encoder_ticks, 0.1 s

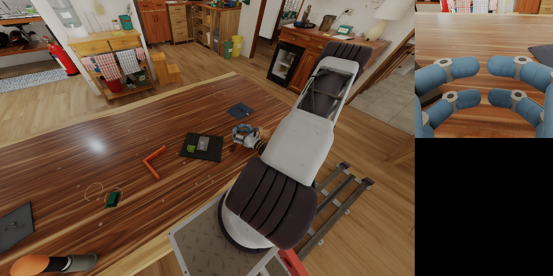R joints 72 69 131 106 89 -110, 629 -287 818, 99 7 -11, 7 -100 2, 6, tips 18 -11 130, 18 11 131, -18 11 131, -18 -11 130. Torso joints 417. Base. Head -34 50. Camera 273 147 1383, 53 -36 -77, -56 -83 0
2863,2829,3537,3255,3058,795,6,18,-11,130,18,11,131,-18,11,131,-18,-11,130,417,0,0,2048,1660,2617

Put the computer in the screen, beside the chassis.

2864,2814,3542,3246,3052,808,15,18,-17,130,18,17,131,-18,17,131,-18,-17,130,417,0,0,2048,1661,2617
